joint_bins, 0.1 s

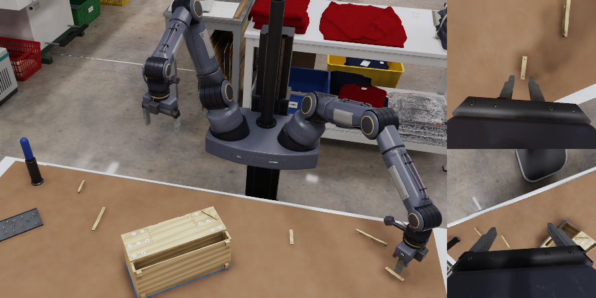R joints 6 -3 -1 106 -21 75 12, 343 -329 311, -1 0 -100, 26 97 0, 110. L joints 25 57 -15 49 -4 64 22, 562 518 63, 0 -2 -100, -80 60 -1, 30. Torso joints 506. Base. Camera 1515 131 1186, -77 -16 -62, -21 98 2

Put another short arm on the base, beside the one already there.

128 128 128 128 128 128 128 255 129 131 128 126 128 127 127 69 128 128 128 128
